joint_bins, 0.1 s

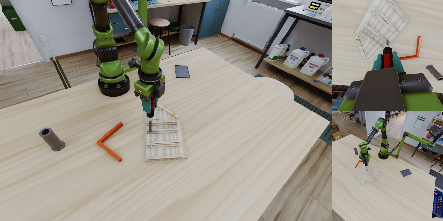R joints 11 13 12 103 -24 76 -39, 384 -2 183, -1 0 -100, 34 -94 0, 28. Camera 703 -203 584, -50 44 -74, 59 80 8

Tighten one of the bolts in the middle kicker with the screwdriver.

128 128 128 128 128 128 128 0
